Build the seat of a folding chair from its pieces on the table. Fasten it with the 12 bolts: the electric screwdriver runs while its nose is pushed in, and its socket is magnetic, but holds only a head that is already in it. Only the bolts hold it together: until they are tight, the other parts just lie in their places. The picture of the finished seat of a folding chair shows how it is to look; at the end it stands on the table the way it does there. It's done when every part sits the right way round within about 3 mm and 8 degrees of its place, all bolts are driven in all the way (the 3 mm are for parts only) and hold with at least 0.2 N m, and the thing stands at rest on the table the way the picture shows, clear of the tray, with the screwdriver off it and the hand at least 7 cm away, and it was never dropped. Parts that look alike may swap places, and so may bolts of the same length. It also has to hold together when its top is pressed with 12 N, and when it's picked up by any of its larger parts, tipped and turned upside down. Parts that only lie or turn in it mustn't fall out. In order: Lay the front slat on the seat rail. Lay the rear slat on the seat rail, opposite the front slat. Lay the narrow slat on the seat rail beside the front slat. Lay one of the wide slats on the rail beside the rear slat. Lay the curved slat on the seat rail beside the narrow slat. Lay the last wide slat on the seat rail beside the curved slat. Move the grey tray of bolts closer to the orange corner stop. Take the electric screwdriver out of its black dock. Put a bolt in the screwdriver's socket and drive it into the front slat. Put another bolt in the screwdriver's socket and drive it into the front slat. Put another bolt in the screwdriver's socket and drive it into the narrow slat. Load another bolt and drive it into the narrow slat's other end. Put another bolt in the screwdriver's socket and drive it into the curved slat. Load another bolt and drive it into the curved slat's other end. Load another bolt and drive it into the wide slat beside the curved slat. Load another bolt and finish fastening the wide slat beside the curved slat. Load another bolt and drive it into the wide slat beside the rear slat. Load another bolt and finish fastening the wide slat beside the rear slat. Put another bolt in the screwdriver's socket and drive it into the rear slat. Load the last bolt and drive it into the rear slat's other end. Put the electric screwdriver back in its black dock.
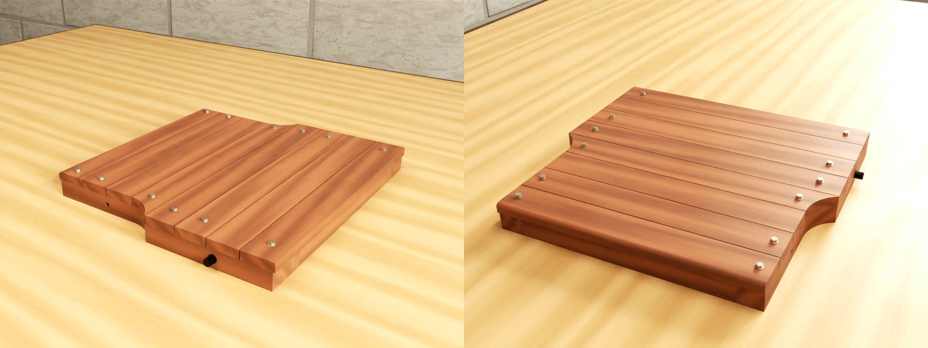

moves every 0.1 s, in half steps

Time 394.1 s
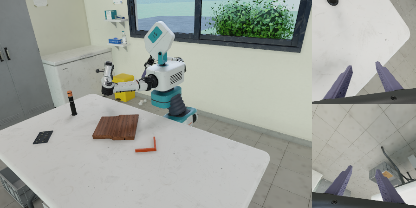C526 R448698803450586501498500400066e550666825 L375690702474594521468471590066e404649616

R494502498 B556500507
R494502498 L498502498 B561501508
L500502496 B564501508
R498500498 B565501508
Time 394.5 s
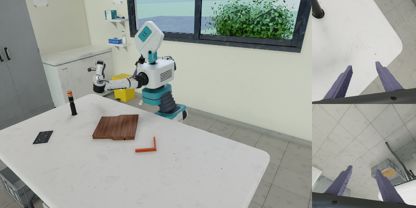C526 R423698818450586499501500400066e525666842 L353690715473594521465471589066e386649629

B564500508
R500500502 B560500507
B555500507
R502498500 L500498502 B547500506
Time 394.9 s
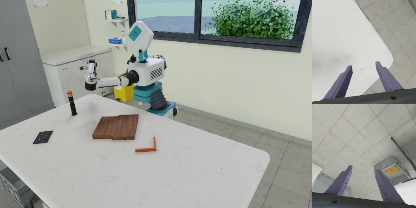C526 R400698832450587498504500400066e501666859 L333690728473594520463471588066e366649642

R504498500 B537500505
R506498500 L502498502 B526500503
R506498500 L502498504 B515500502
R504500500 B505500504
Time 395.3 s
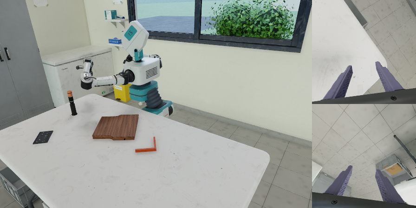C526 R392698838450587497504500400066e490666867 L324690733473594519462471588066e357649649

R496500496 L500500492 B500500516
R479498483500494500500 L502500468500494500500 B499500532
R464500470500490500500 L501500448500490500500 B500500544
R466500470500490500500 L503500452500490500500 B501500543
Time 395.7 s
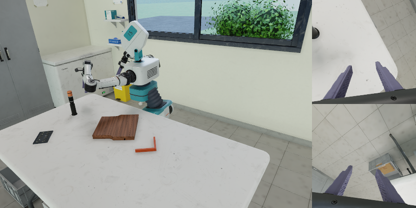C526 R377698825451587490519499402066e474666867 L326690711470594515450471581066e367650637

R487498487500496500500 L503500480500496500500 B501500530
R513500515500504500500 L499500520500504500500 B501500512
R530502534500510500500 L493500550500510500500
R532500534500510500500 L491500552498510500500
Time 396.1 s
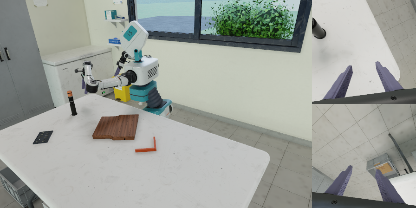C526 R377698825451587490519500402066e468666868 L326690712470594515450471581066e372650633

R521500521500506500500 L494500532498506500500
R510500507 L497500512
R504500502500502500500 L500500504
hold
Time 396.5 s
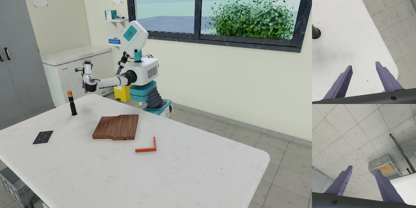C526 R379698827451587491517500401066e472666869 L326690715471594515451471582066e368649636

hold
hold
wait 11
R504498504500506498500 L503500490498500500500
R508494508498512496500 L505498476496498502538
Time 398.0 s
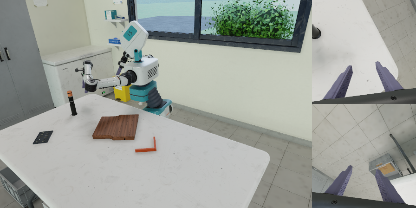C526 R379698827451587492515499401066e472666869 L326690714470594515451472582066e369649636

R515490513498524492500 L512496455494498504500
R521486517499536488500 L517494435492498504500
R527482521499544486500 L523494413490496505500
R531478528497550486500 L527494399488494505500
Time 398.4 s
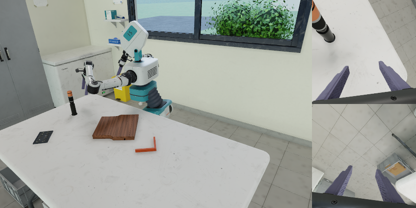C526 R383695831457590502491498400066e469663869 L329689700467594509450475583096e376651628

R529478526499550488500 L530492393486494505500
R525480521501544490500e480472497 L530492393484494505500
R521486517500534492500 L530492393484494507500
R513490511500524494500e494476498 L528492393486494507500
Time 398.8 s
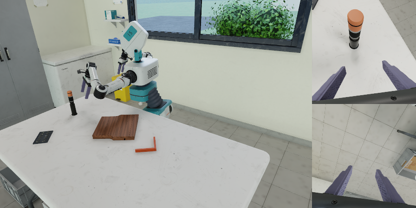C526 R389691836467593514459499409066e466658868 L336687677462592497448481583104e391657617

R508496504 L518494395486494505500e572528468
L506500394486494503500
R500500500500500500500 L491502399486496505500
L475508403488496505500
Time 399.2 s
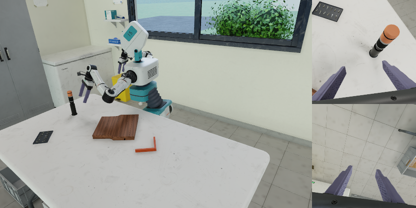C526 R390690837469594516454500411066e466655868 L337687654458590487446486583104e407662611

L457510406490496503500
L447514407490496503500
L441518407490496505500
L439518407492496506500
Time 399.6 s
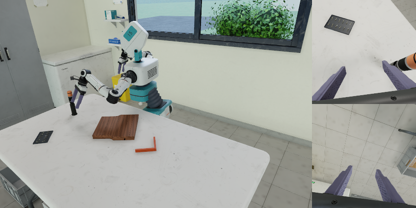C526 R390690837469594516454500411066e466655868 L327690634456588480444491582104e414663610

L439518409492496506500
L440520413490496505500e496498502
Re498504500 L440518413490496507500
L441516411490496507500
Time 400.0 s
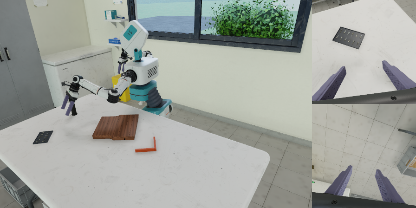C526 R390690837468594516454499411066e466655868 L314694614454585473442494581104e413662610

L443518411490496505500
L440514413492496506500
L438516413492498506500
L441516411490498507500
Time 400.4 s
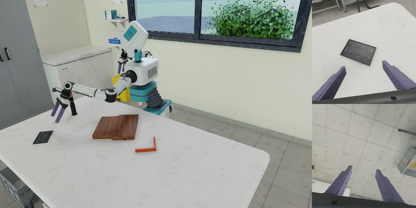C526 R390690836469594516454500411066e466656868 L302698594452582467440497580104e407661611

L446514417490496507500
L450512427492496506500
L461508448494498504500
L474504469
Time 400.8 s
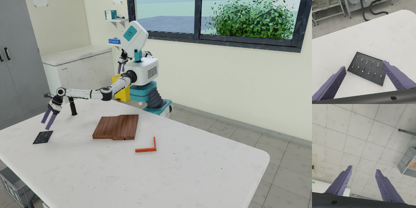C526 R390690836469594516454500411066e466656868 L292701578451578461438500578104e399659614

L485500485
hold
hold
hold
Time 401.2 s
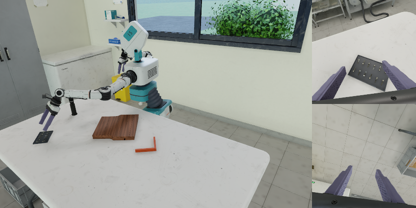C526 R390690837469594516454500411066e466656868 L290701576450578461438500578104e398659614

hold
hold
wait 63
L498502498
L494506496
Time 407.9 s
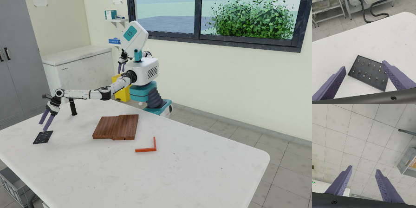C526 R390690837469594516454500411066e466656868 L290701576450577461438500578104e398658614

L486514491
L477524485
L471532478
L469536476498500502500
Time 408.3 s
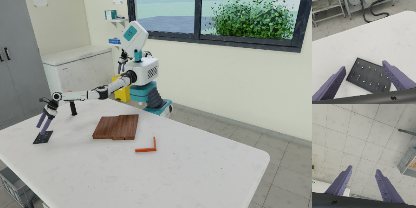C526 R390690836469594516454500411066e466656868 L284707572450578461438500578104e392658617

L467536476
L465536474500500500500
L467534476
L475534481
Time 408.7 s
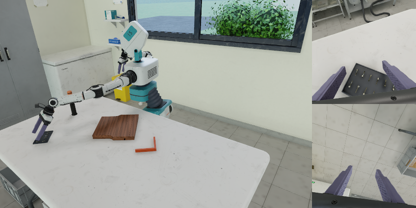C526 R390690837469594516454500411066e466656868 L277715567450577461438499578104e381658623

L485532485
L494528492
L502524500
L508516504
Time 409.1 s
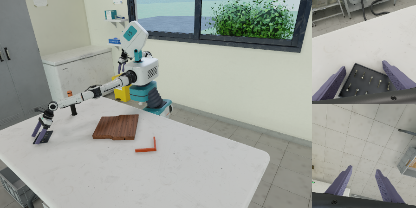C526 R390690837469594516454500411066e466656868 L277721566450577461438500578104e377660627

L512510509
L515504513
L519502519
L525502523
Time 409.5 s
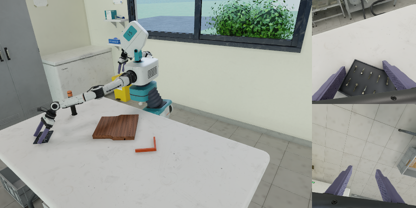C526 R390690836469594516454500411066e466656868 L279721568449576460437499578106e383659622

L530504530
L532508536
L534512540502502496500
L536514544
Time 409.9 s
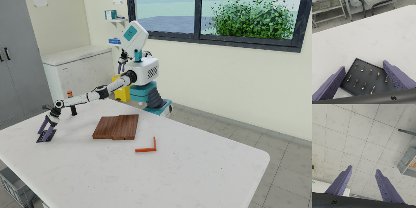C526 R390690837469594516454499411066e466656868 L285719574448575459437499578106e392658617

L536518544504502492507e535504484
L528516544
L521512549
L523512551
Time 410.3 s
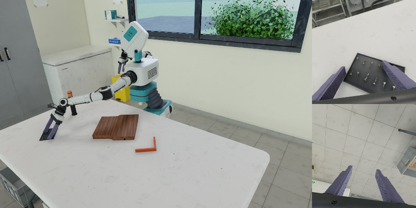C526 R390690837469594516454499411066e465656868 L292720580449575458437501578106e400658613

L528512546
L530512542e528504491
Re502496500 L532510540
L532508540e524504493
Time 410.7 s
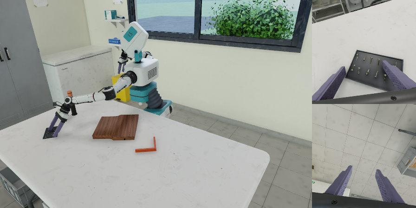C526 R390690837469594516454500411066e466656868 L298720587450576459437500578106e406658611

L530510542
L528510544
L528510548
L526508545
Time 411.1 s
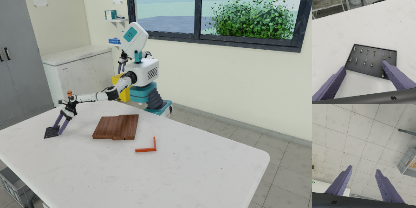C526 R390690837469594516454500411066e466656868 L304720594449575459436499577104e412658610

L526500529
L519484519e516504497
L509460511
L504438504
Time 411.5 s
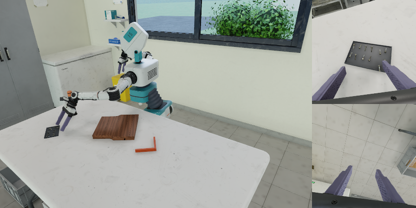C526 R390690837469594516454500411066e465656868 L307715598450577460438500578104e414658610

L502432500
L502444500
L504464502
L502484502
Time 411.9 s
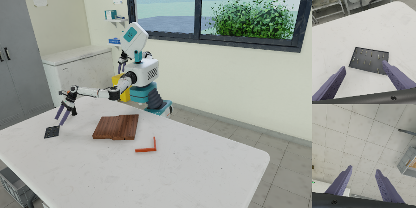C526 R390690837469594516454500411066e465656868 L308704599450577460438500578104e415657609

hold
hold
hold
hold
L500500500
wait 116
L494502498500502500480
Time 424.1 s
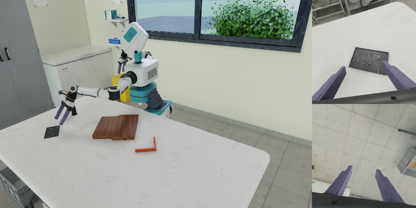C526 R390690837469594516454500411066e465656868 L308704598450577460438500578104e415657609

L478504493502508498500
L457508486502514494500
L431514478505522490500
L415518474505528490500
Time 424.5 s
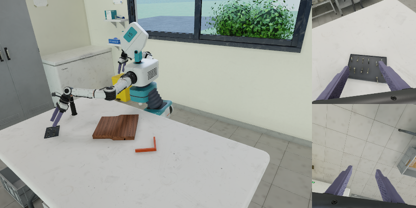C526 R390690837469594516454500411066e465656868 L296706595450581469448500586084e407658611

L413520475504530492500
L417520476504528492500
L429526480504522494500
L445534485502518496500
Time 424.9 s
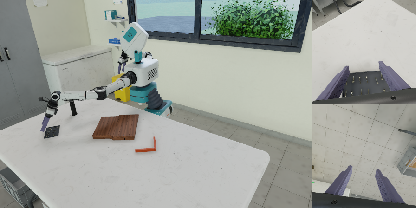C526 R390690837469594516454500411066e465656868 L280712590450585483466499594084e389659619

L468538490500512498500
L488538495
L500534498
L502528500
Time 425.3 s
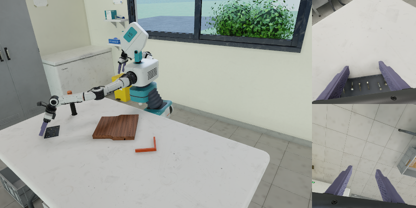C526 R390690836469594516454500411066e465656868 L277720589450585484469499595084e383661622

L500518500
L498510498
hold
L500504500
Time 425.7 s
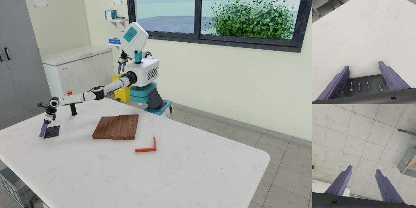C526 R390690837469594516454500411066e465656868 L277721589450585484469499595084e383661622

hold
hold
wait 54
L502504500
L504504502
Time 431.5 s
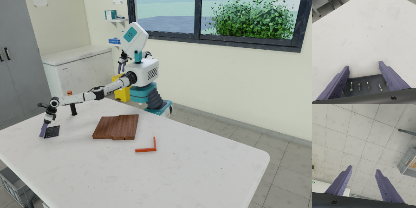C526 R390690837469594516454500411066e465656868 L277721589449585484469500595085e383661622

L508504502
L512506503
L516506505
L520506505
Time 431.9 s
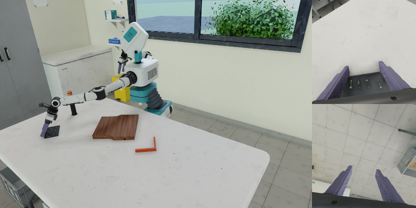C526 R390690837469594516454500411066e465656868 L279721590449584484470500595084e386661620

L526506507
L530506508
L534508508
L536510508
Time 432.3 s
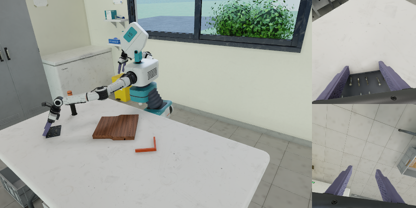C526 R390690837469594516454500411066e465656868 L283721592448584484469499595084e391659617

L534512508
L532512508
L534512506
L534512506
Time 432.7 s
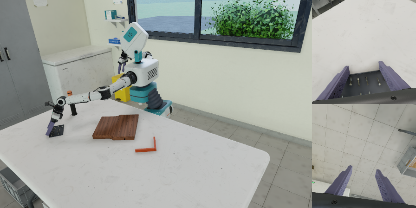C526 R390690837469594516454500411066e465656868 L288721593448584484469499595084e397658615

L534512506
L532512506e522502491
L532512506
L532512506
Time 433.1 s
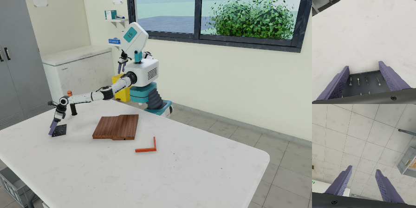C526 R390690837469594516454500411066e465657868 L292721594448584484469499595084e402658613

L532512506
L532512508
L534512508
L534512508
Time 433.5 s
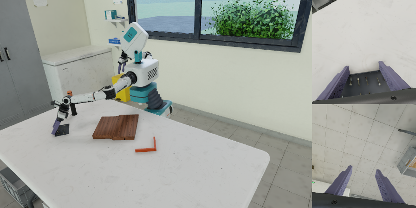C526 R390690837469594516454500411066e465657868 L297721596448584484469499595084e407657611

L528512505
L520512503
hold
hold
L512508501
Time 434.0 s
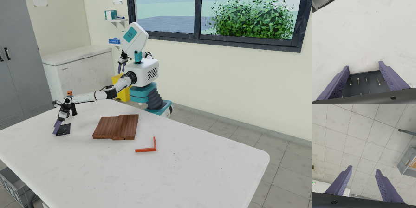C526 R390690837469594516454500411066e465657868 L298721596448584484469499595084e409656611

L510500501
L508482498
L504460498
L502438500
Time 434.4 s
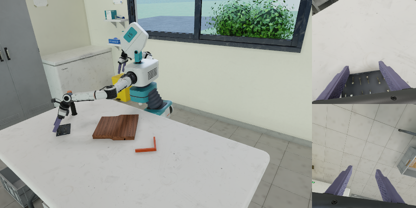C526 R390690836469594516454500411066e465657868 L299715596450585484469499595084e409656611

L502432502
L504442502e500504500
L504460500
L502480500
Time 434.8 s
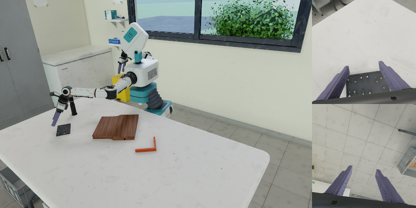C526 R390690836469594516454500411066e465657868 L300704596450585484469499595084e409656611

hold
L500500500
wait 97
L504498498500498500500
L514490495504494496500
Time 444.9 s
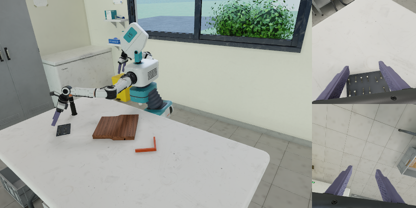C526 R390690836469594516454500411066e465657868 L300703596450585484469499595084e409656611

L529476489511486491540
L547460480517476483500
L564450471519468477500
L576442466521462475500
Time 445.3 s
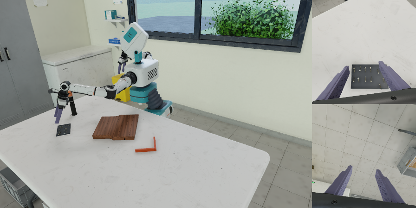C526 R390690837469594516454500411066e465657868 L310695592462592487453494588084e407655611

L578440464521458475500
L576444466521454477500
L568452472517454479500
L551466479513462483500
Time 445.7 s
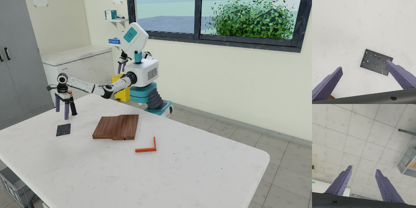C526 R390690836469594516454500411066e465657868 L326683585481598493427491567124e401654613

L535480486509470486500e476492509
Re500496500 L531484488507474490500e496474504
L529482489507470490500e506458504
L530480492507458488500e500452508
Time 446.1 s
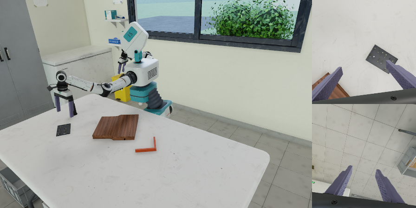C526 R390691836469594516454500411066e465657868 L333680582490599496414494550124e398650615

L522482495507446488500e495450512
L506502500505444490500e491462512
L485522509504448492500e487476511
L467538522502450496500e481488511
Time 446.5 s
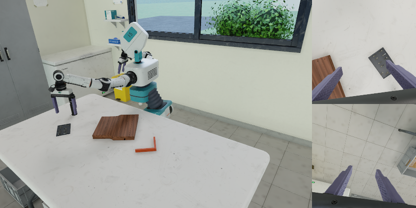C526 R390690836469594516454500411066e465656868 L335679583499600499401500512124e396641617

L452548536502452498500e477494515
L440554545502460500500
L435554549502468502500
L437556553502474502500
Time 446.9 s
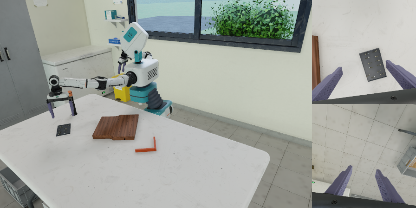C526 R390690837469594516454500411066e465657868 L323691592501600500402501480124e390642621

L443552551502480500500
L458538538502488502500
L473524525502492502500
L485510511
